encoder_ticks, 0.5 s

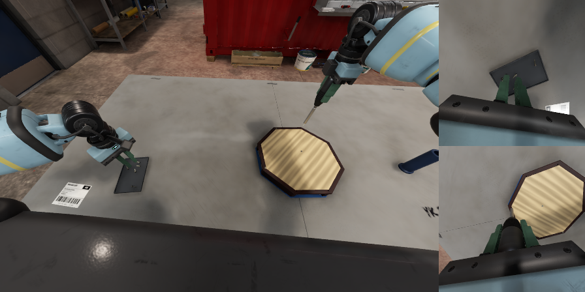R joints 121 28 -86 44 -92 96 -74, 674 -325 219, 0 0 -100, -100 0 0, 36. L joints 85 71 -69 117 -100 84 -75, 424 348 76, -1 -7 -100, -87 49 -3, 13. Torso joints 401. Base. Head 5 54. Camera 189 6 536, 58 5 -81, 9 -100 0
3424,2362,1069,2544,1004,3143,1202,36,3021,2855,1262,3378,909,3002,1192,13,401,0,0,2048,2104,2663

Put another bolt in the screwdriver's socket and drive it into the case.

3414,2358,1066,2527,999,3130,1189,0,3017,2854,1249,3376,865,3021,1178,13,401,0,0,2048,2104,2663
